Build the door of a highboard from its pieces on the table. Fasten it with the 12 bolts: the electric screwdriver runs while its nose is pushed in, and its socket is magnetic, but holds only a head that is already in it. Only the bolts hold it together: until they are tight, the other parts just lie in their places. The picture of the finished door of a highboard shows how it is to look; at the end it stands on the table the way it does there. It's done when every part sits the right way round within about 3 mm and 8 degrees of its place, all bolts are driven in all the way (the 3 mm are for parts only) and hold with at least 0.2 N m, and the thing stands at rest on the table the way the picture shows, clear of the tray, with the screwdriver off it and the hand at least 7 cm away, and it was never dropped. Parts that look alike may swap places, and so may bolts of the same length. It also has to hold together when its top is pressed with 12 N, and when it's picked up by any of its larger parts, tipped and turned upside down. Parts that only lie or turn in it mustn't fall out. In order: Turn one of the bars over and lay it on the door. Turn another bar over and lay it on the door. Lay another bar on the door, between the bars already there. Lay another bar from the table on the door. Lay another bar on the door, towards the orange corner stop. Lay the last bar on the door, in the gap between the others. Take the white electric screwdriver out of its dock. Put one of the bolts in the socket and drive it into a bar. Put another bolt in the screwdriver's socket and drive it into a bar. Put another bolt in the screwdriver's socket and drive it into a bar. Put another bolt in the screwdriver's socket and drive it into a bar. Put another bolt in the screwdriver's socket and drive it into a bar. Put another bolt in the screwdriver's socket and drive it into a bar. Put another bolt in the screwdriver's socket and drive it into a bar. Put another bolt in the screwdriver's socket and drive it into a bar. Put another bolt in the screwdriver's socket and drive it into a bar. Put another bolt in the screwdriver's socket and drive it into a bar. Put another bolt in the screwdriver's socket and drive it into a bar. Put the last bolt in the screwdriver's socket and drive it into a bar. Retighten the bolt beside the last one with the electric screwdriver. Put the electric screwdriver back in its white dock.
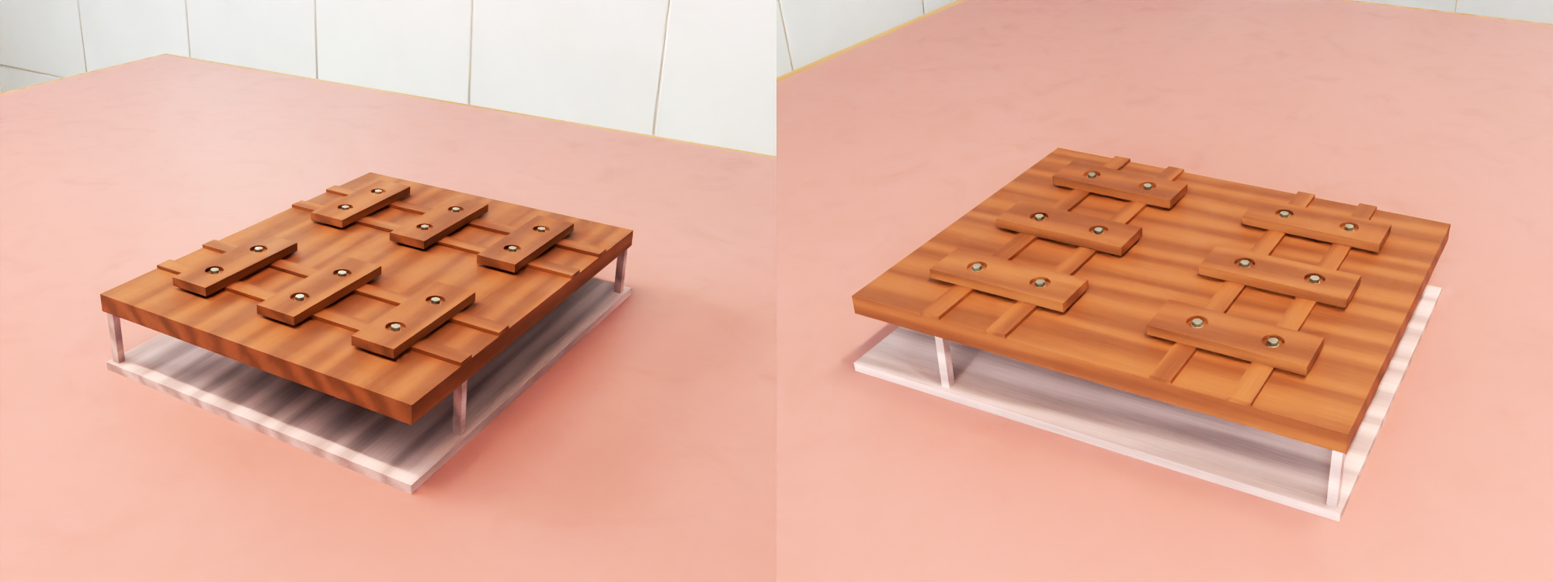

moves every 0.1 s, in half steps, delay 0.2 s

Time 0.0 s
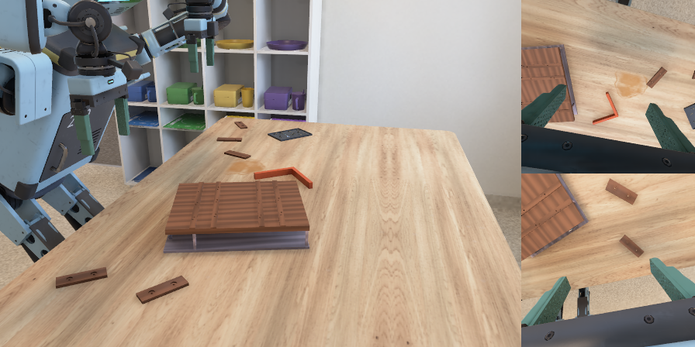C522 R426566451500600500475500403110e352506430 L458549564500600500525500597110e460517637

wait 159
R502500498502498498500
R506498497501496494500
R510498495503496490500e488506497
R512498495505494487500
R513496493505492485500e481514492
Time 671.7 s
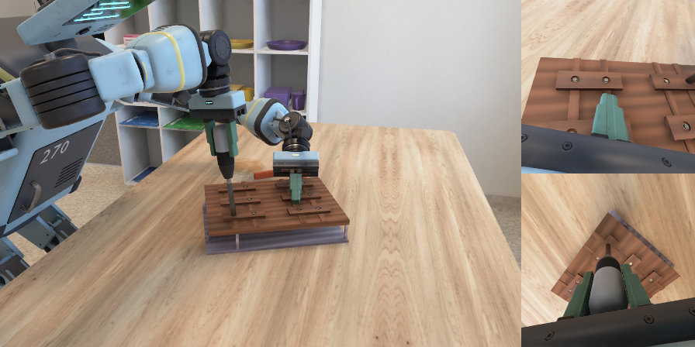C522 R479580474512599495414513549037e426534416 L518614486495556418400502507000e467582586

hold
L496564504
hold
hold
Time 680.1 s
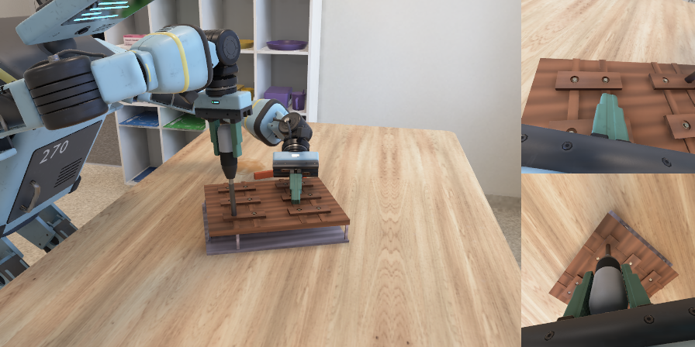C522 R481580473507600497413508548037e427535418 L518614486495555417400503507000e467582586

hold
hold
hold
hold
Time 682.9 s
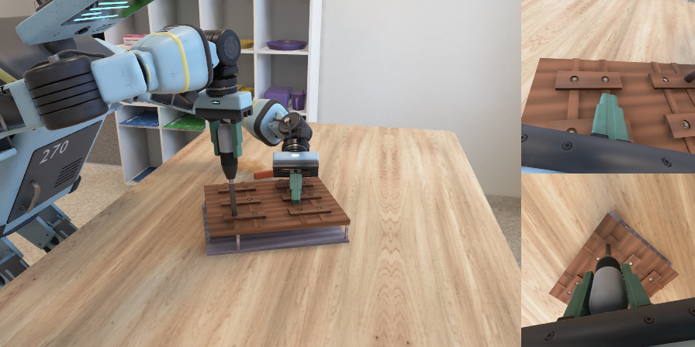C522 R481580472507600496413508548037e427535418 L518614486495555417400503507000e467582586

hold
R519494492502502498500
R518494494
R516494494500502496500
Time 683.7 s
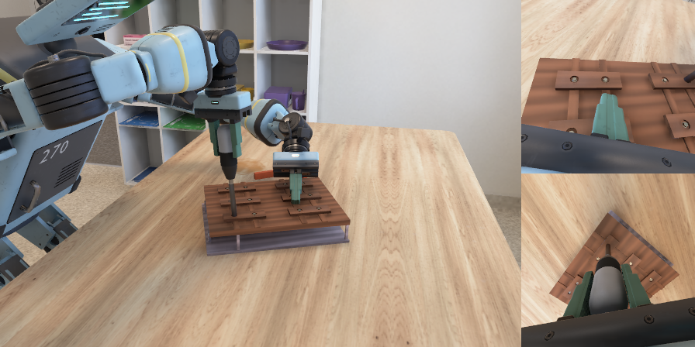C522 R481580473508600496413509548037e427535417 L518614486495555417400503508000e467582586

R512496495499500494500
R512496495
hold
hold
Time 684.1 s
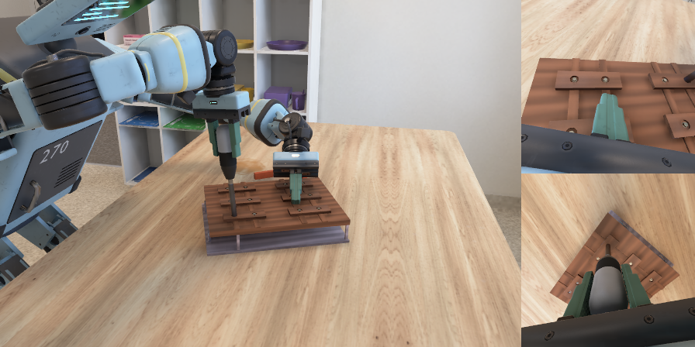C522 R480580473509599495413510548037e426535417 L518614486495555417400502508000e467582586

hold
hold
hold
hold
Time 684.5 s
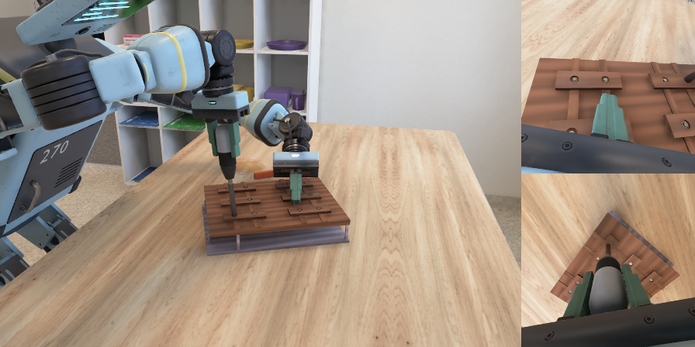C522 R480580473510599495413511548036e426535417 L518614486495555417400502508000e467582586

R514498497500502496500
R512498497
R512498497
R512498497499500494500
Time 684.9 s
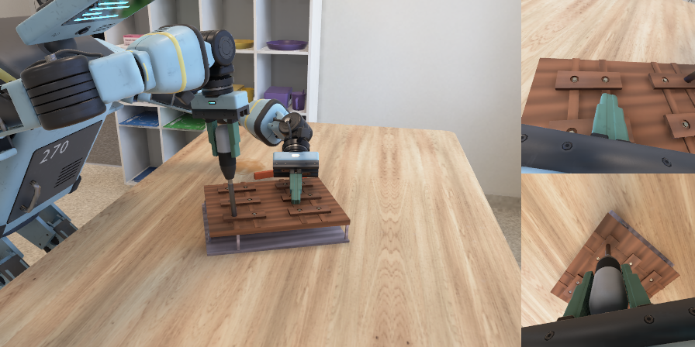C522 R480580473510599495413511549037e426535416 L518614486495555417400502508000e467582586

R512500497
R512500497
R512500497499500494500
hold
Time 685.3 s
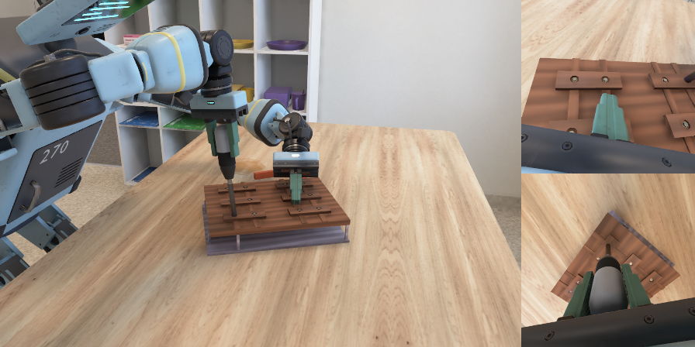C522 R480580473511599495413512548036e426535416 L518614486495555417400502508000e467582586

R512500497
hold
hold
hold
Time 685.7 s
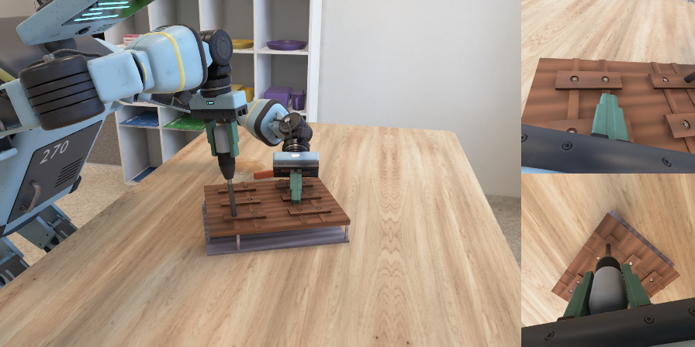C522 R479580473511599495413512548037e426535416 L518614486495555417400502508000e467582586

hold
L496556504
L496548504
L496536504
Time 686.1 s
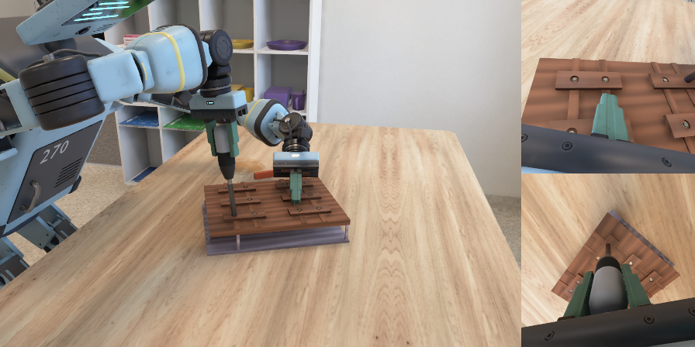C522 R480580473511599496413512548037e426535416 L518614486495555417400502508000e467582586

L498526502
L500514502
L500502500
L500486500
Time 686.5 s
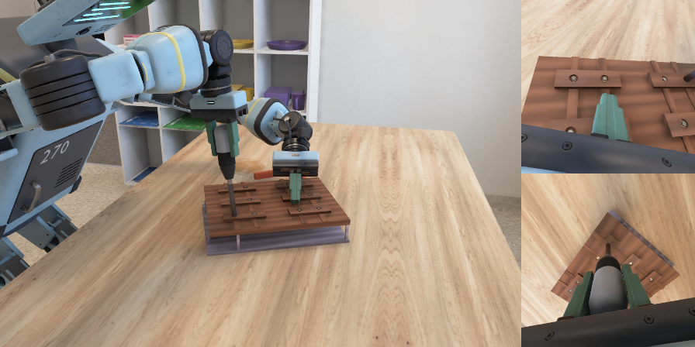C522 R480580473511599495413512548037e426534416 L518614487494558419400501508000e467581586

L500472500
L490470501
L472480501
L456490500
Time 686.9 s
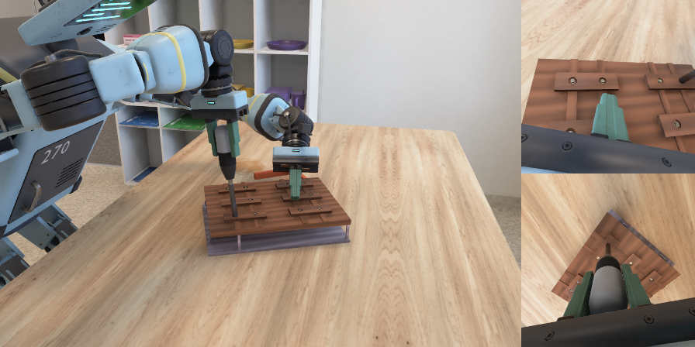C522 R480580473511599495413512548037e426534416 L518610487494560420400501508000e468578587

L440498500
L432504501
L430502501
L430502501
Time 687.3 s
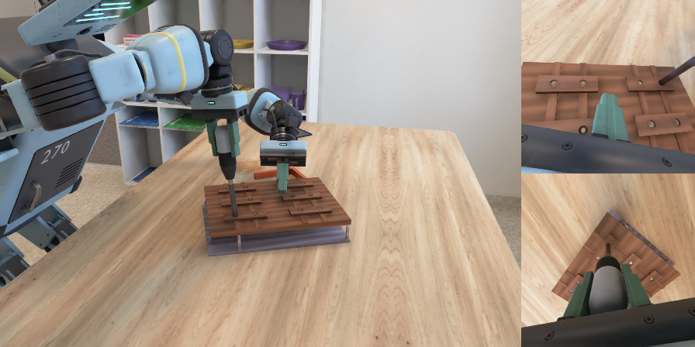C522 R480580473511599495413512548037e426534416 L506608487494560420400501508000e466577596

L432502501
L432502501e495488527
L430500501500502500500
L430500501
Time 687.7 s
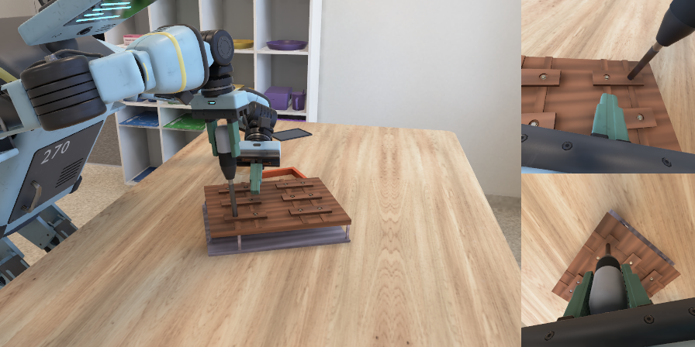C522 R480580473511599495413512548037e426534416 L491608487494560420400501508000e465576603

L432504501
L440504500
L454508501
L472514501
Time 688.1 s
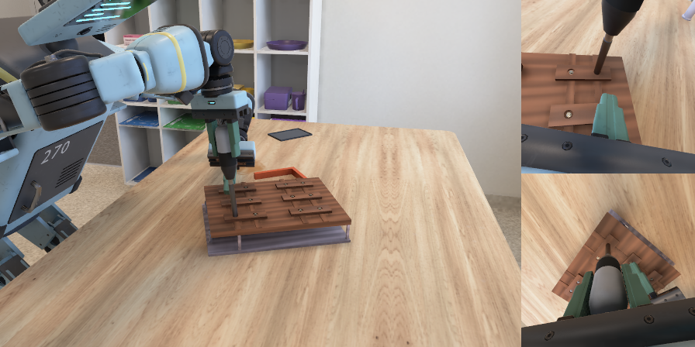C522 R480580473511599495413512548037e426534416 L475608487494560420400501508000e463575607

L488518501
L498520500
L502520500
L500518500
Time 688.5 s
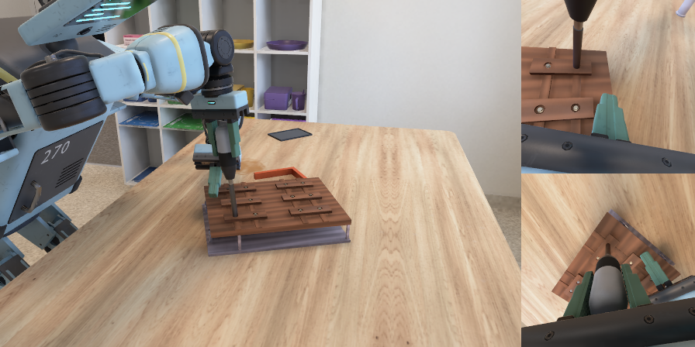C522 R480580473511599495413512548037e426534416 L470611487494560420400501508000e463577607

L500514500
L502510500
L502510500
L500512500
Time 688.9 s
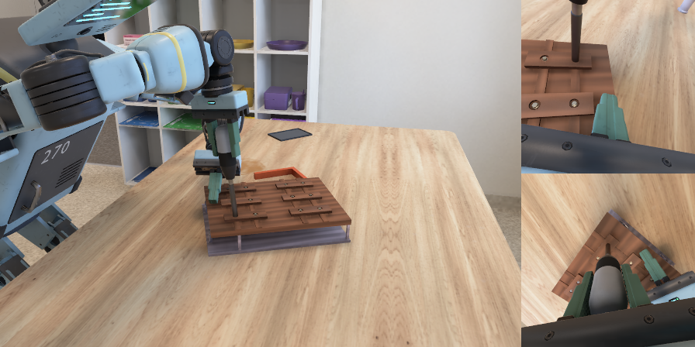C522 R480580473511599495413512548037e426534416 L470615487494560420400501508000e462578607

L500516500
L500522502
L502528502
L500536502e500504496
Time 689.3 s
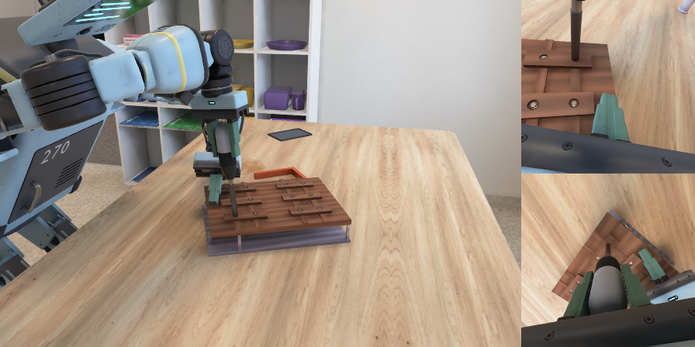C522 R480580473511599495413512548037e426534416 L470615487494559419400501508000e462579607

L500542504
L500548504
L501550506
L499552506
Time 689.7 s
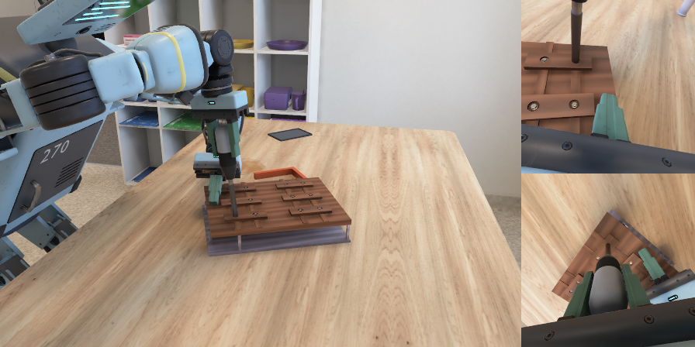C522 R480580473512599495413513548037e426534416 L470615486495557418400502508000e462579608

hold
hold
hold
hold
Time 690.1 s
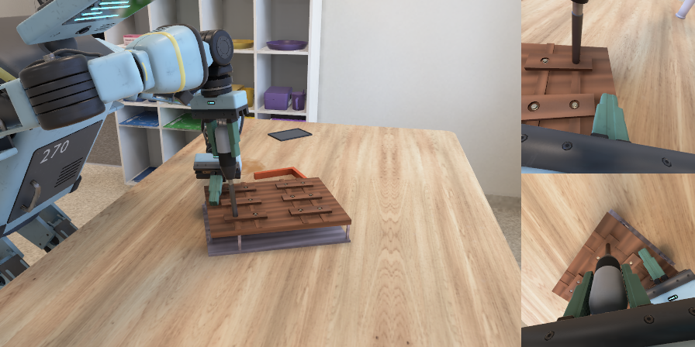C522 R480580473512599495413512548037e426534416 L470615486495555417400503508000e462579608

hold
R506500499
hold
hold
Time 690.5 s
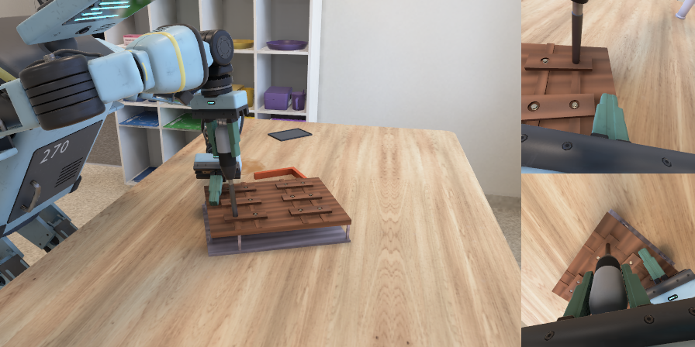C522 R480580473512599495413513549036e426534416 L470615486495555417400503508000e462579608

hold
hold
hold
hold
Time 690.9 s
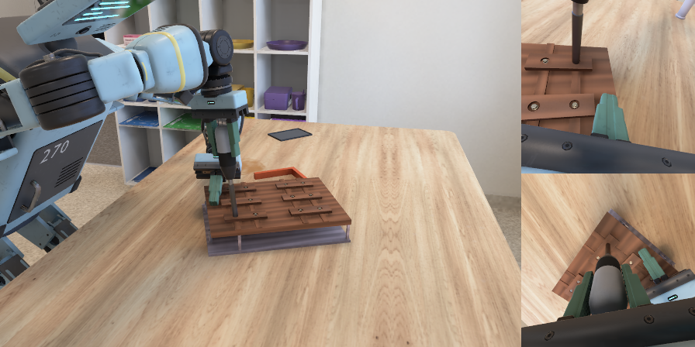C522 R480580473512599495413512549037e426534416 L470615486495555417400503508000e462579608

hold
hold
hold
hold
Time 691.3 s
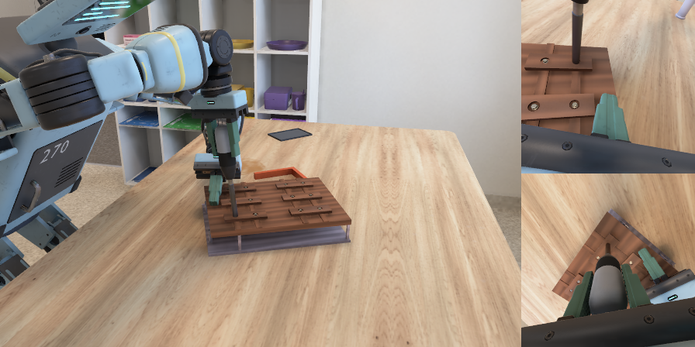C522 R480580473512599495413513549036e426534416 L470615486495555417400503508000e462579608

hold
hold
hold
hold
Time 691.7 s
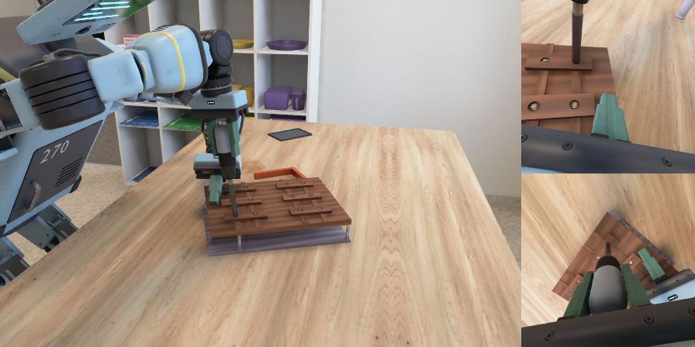C522 R480580473512599495413512549037e426534416 L470615486495555417400503508000e462579608

hold
hold
hold
hold
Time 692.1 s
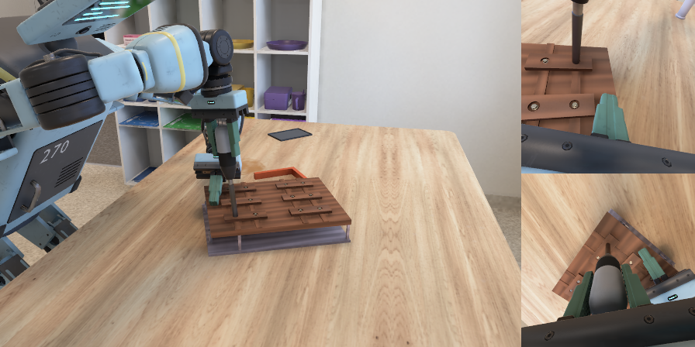C522 R480580473512599495413513549037e426534416 L470615486495555417400503508000e462579608

hold
hold
hold
hold
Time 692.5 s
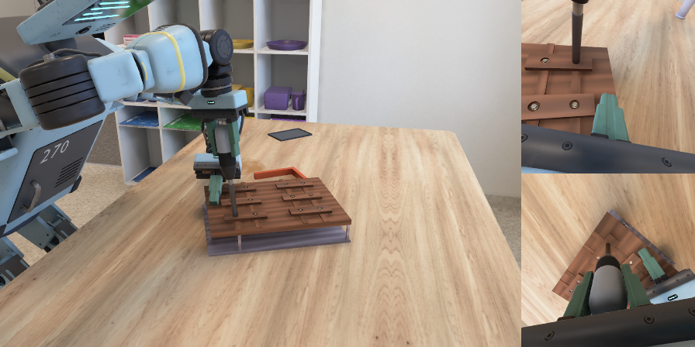C522 R480580473512599495413513549037e426534416 L470615486495555417400503508000e462579608

L501556506
L503558506
hold
hold
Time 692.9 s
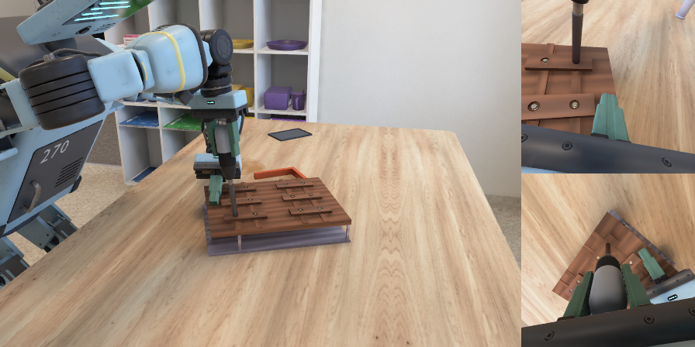C522 R480580473512599495413513549037e426534416 L470615486495555417400503508000e461580608

hold
hold
hold
hold
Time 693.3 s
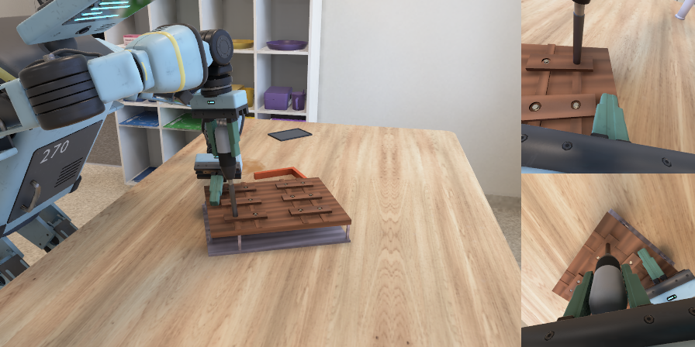C522 R480580473512599495413513548037e426534416 L471615486495555417400503508000e461580608

hold
R508500499
R510500497500500500500
R512500497
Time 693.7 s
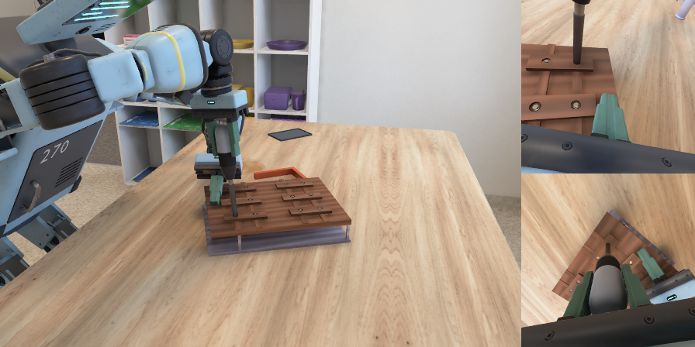C522 R480580473512599495413513548037e426534416 L471615486495555417400503508000e461580608

R512500497500500502500
R514500497502500504500
R514500497503502506500
R514500497503502506500
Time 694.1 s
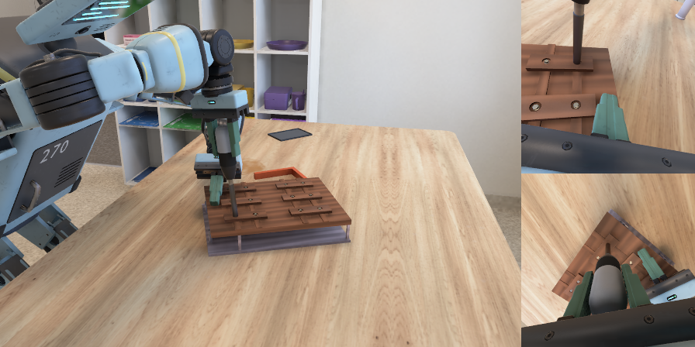C522 R480580473511599496413512548037e426535416 L471615486495555417400503508000e461580608

R514500495503500508500
R514500495
hold
hold
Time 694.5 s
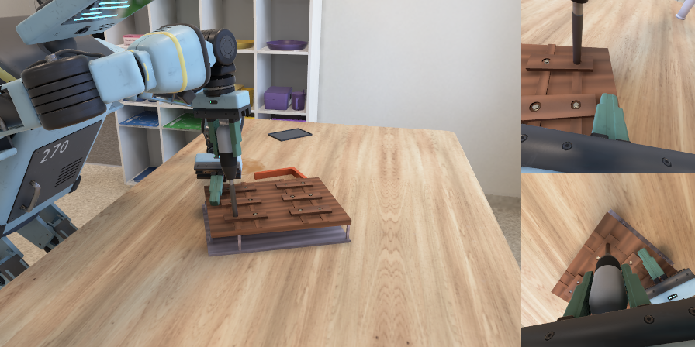C522 R481580472509599496413510548037e426535417 L471615486495555417400503508000e461580608

R512500497
hold
hold
R512500497
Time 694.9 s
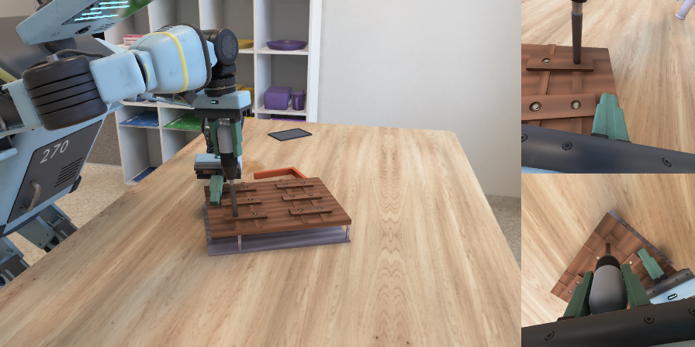C522 R481580472509600496413509548037e427535417 L471615486495555417400503508000e461580608

R514500495
hold
R516500494
R517500492
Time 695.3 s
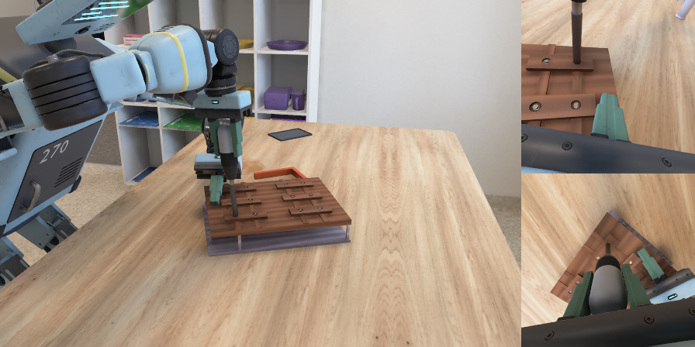C522 R481580472508600496413509548037e427535417 L471615486495555417400503508000e461580608

R517502492502502502500
R517502492
R519502490
hold
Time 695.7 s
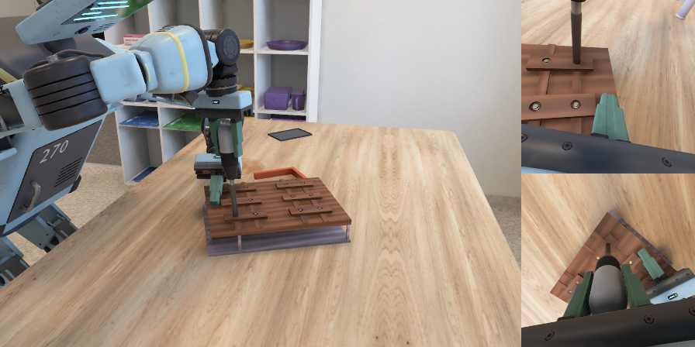C522 R481580472508600497413509548037e427535417 L470615486495555417400503508000e461580608

hold
hold
hold
hold
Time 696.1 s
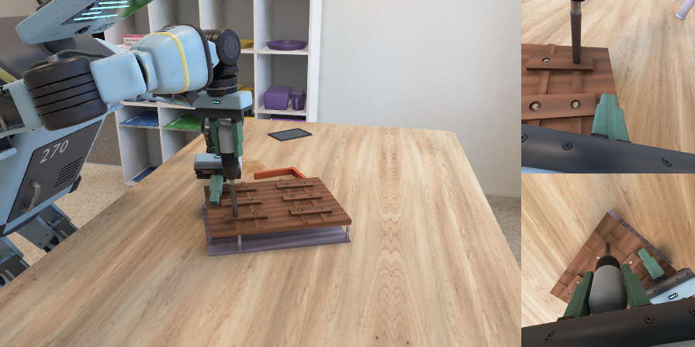C522 R481580472508600497413508548037e427535417 L470615486495555417400503508000e461580608

hold
R519502490
R521502490
hold
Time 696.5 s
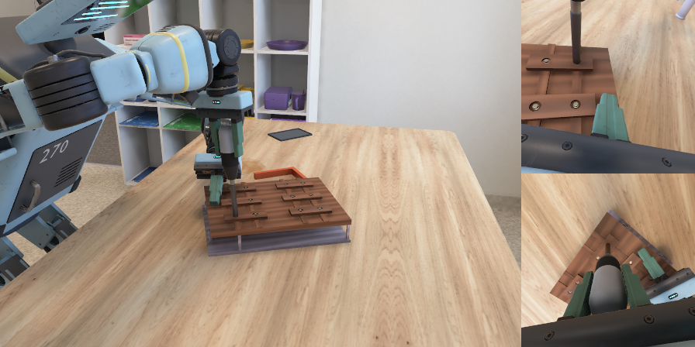C522 R482580472508600497413508548037e427535417 L470615486495555417400503508000e461580608

R523500488
hold
R525500487
hold
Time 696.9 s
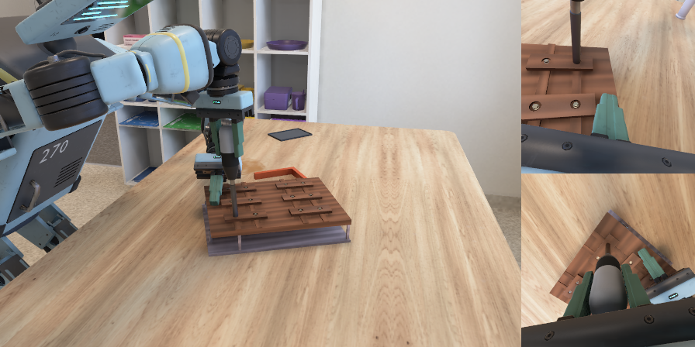C522 R482580472507600497413508548037e427535417 L470615486495555417400503508000e461580608

hold
hold
hold
hold
